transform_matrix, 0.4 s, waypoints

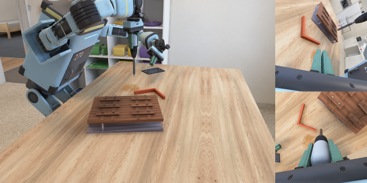R 456 -104 1052, 0 0 -100, -34 -94 0, 36. L 501 145 893, -7 -93 -37, -72 -21 67, 3. Base. Camera 779 -1251 1286, -24 89 -38, 97 25 -1
right matrix: 0.940 -0.341 0.001 0.456 -0.341 -0.940 0.000 -0.104 0.001 -0.001 -1.000 1.052; gripper: 0.036
left matrix: 0.694 -0.716 -0.075 0.501 -0.312 -0.206 -0.928 0.145 0.649 0.667 -0.366 0.893; gripper: 0.003
base: 0.000 0.000 0.000

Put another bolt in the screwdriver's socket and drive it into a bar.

right matrix: 0.940 -0.341 -0.003 0.430 -0.341 -0.940 -0.004 -0.194 -0.001 0.004 -1.000 1.031; gripper: 0.001
left matrix: 0.962 -0.263 -0.067 0.505 -0.200 -0.521 -0.830 0.196 0.184 0.812 -0.554 0.883; gripper: 0.007
